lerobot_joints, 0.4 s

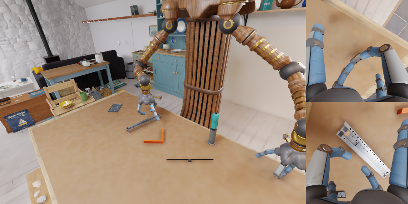R joints 57 44 -106 113 42 -96 70, 511 -129 71, 0 -1 -100, 99 -17 0, 48, tips 0 -34 163, 144 0 159, 0 34 163, -140 0 163. L joints 104 56 -99 83 57 -78 -33, 419 740 32, 0 0 -100, -94 34 0, 33, tips 0 27 163, 126 0 173, 0 -26 163, -119 0 176. Torso joints 458. Base. Camera 1161 658 737, -59 -65 -49, -71 70 -7
{"right_j1.pos": 57.2, "right_j2.pos": 44.0, "right_j3.pos": -106.5, "right_j4.pos": 112.7, "right_j5.pos": 41.6, "right_j6.pos": -95.7, "right_j7.pos": 69.9, "right_grip.pos": 25, "right_thumb_x.pos": 0.0, "right_thumb_y.pos": -33.9, "right_thumb_z.pos": 162.7, "right_index_x.pos": 144.1, "right_index_y.pos": 0.1, "right_index_z.pos": 159.4, "right_middle_x.pos": 0.0, "right_middle_y.pos": 33.6, "right_middle_z.pos": 162.7, "right_ring_x.pos": -140.0, "right_ring_y.pos": 0.0, "right_ring_z.pos": 162.8, "left_j1.pos": 103.5, "left_j2.pos": 56.2, "left_j3.pos": -99.3, "left_j4.pos": 83.4, "left_j5.pos": 56.5, "left_j6.pos": -78.2, "left_j7.pos": -33.5, "left_grip.pos": 17, "left_thumb_x.pos": 0.0, "left_thumb_y.pos": 26.5, "left_thumb_z.pos": 163.1, "left_index_x.pos": 125.5, "left_index_y.pos": -0.2, "left_index_z.pos": 172.8, "left_middle_x.pos": -0.1, "left_middle_y.pos": -26.0, "left_middle_z.pos": 163.2, "left_ring_x.pos": -118.8, "left_ring_y.pos": -0.1, "left_ring_z.pos": 175.9, "t1.pos": 457.6, "forward.pos": 0.0, "left.pos": 0.0, "turn_left.pos": 0.0}

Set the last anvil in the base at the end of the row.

{"right_j1.pos": 67.1, "right_j2.pos": 49.9, "right_j3.pos": -109.1, "right_j4.pos": 115.7, "right_j5.pos": 46.1, "right_j6.pos": -93.1, "right_j7.pos": 60.4, "right_grip.pos": 25, "right_thumb_x.pos": 0.0, "right_thumb_y.pos": -34.0, "right_thumb_z.pos": 162.7, "right_index_x.pos": 146.9, "right_index_y.pos": 0.1, "right_index_z.pos": 157.5, "right_middle_x.pos": 0.0, "right_middle_y.pos": 33.8, "right_middle_z.pos": 162.6, "right_ring_x.pos": -145.7, "right_ring_y.pos": 0.0, "right_ring_z.pos": 157.1, "left_j1.pos": 102.0, "left_j2.pos": 56.2, "left_j3.pos": -98.3, "left_j4.pos": 92.0, "left_j5.pos": 55.8, "left_j6.pos": -84.3, "left_j7.pos": -24.8, "left_grip.pos": 9, "left_thumb_x.pos": 0.0, "left_thumb_y.pos": 16.7, "left_thumb_z.pos": 156.7, "left_index_x.pos": 120.4, "left_index_y.pos": -0.2, "left_index_z.pos": 175.0, "left_middle_x.pos": -0.1, "left_middle_y.pos": -11.0, "left_middle_z.pos": 153.2, "left_ring_x.pos": -115.1, "left_ring_y.pos": -0.1, "left_ring_z.pos": 177.1, "t1.pos": 457.9, "forward.pos": 0.0, "left.pos": 0.0, "turn_left.pos": 0.0}
